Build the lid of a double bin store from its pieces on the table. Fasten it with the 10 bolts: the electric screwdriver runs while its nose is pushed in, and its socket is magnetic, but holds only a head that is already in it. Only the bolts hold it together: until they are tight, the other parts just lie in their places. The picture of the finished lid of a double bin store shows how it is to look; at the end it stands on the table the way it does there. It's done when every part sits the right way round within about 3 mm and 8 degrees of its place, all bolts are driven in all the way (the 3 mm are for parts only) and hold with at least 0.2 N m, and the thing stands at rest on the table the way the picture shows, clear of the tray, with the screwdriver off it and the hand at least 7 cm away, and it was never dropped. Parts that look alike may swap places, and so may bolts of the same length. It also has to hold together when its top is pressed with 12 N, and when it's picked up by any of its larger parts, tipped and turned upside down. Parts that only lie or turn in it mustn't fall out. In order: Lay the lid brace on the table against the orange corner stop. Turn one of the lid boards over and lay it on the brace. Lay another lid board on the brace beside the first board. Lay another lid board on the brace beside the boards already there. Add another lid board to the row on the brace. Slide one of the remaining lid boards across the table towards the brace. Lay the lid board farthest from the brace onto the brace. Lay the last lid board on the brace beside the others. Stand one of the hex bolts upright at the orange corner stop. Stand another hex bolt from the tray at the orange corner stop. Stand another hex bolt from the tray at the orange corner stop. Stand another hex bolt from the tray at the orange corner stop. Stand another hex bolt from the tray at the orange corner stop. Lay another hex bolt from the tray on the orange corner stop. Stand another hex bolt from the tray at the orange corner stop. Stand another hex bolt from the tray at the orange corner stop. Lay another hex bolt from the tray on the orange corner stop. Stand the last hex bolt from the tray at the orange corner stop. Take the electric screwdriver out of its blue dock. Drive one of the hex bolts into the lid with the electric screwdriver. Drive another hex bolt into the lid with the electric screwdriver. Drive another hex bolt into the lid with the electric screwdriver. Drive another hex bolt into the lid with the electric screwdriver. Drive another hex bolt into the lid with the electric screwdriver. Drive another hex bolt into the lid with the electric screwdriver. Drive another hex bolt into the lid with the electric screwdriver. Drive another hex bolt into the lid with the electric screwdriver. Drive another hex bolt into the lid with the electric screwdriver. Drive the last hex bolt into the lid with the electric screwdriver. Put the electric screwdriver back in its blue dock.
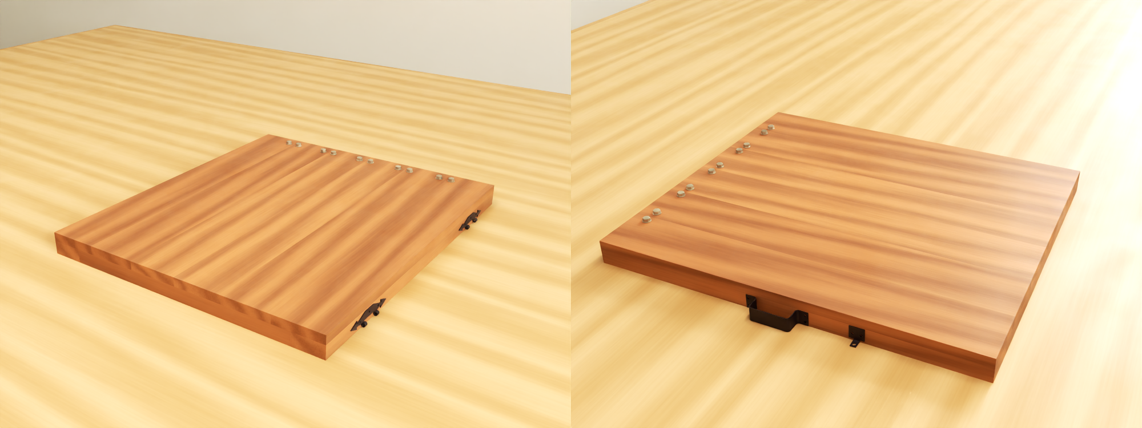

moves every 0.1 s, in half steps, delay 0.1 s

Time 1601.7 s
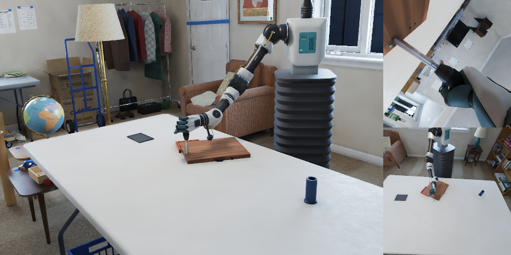C517 R470632691401505513487499401000t534565602i520538568m506537568r490534562l477534557e559597770

R504504502
hold
hold
hold
hold
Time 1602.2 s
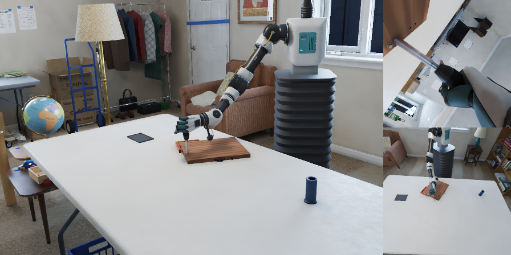C517 R469632691401505513487499401000t534565602i520538568m506537567r490534562l477534557e559597770

hold
hold
hold
hold
hold
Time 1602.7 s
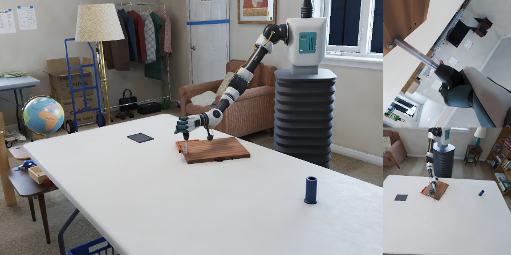C517 R469632691401505513487499401000t534565602i520538568m506537567r490534562l477534557e559597770

Rt499505497
hold
Ri501509489
R500502496504502500500
R493502490510502493500
R485504483517502485500
R479506479521502479500t498505496
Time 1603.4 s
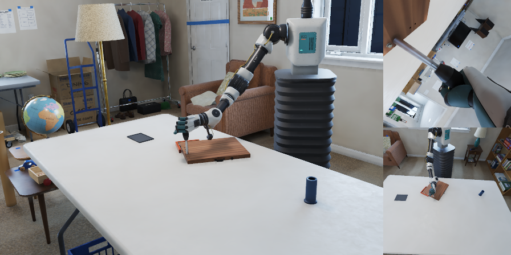C517 R468632689401509513487504401000t535565602i520538568m506537567r490534562l477534557e559596768

R476512478522500476500
R476514476522500476500
R479514479521500479500r500509490
R485510483519500483500t499502499
R493502488513500489500t500501500
